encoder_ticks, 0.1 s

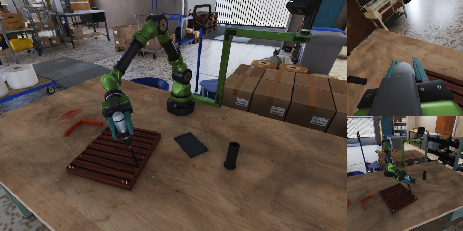R joints 14 27 5 101 65 59 -122, 541 77 209, 55 69 -46, 71 -68 -18, 41. Camera 871 459 586, -72 -42 -54, -51 86 1
2210,2359,2108,3197,2790,2714,662,41

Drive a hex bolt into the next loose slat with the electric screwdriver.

2152,2293,2100,3246,2780,2605,707,32
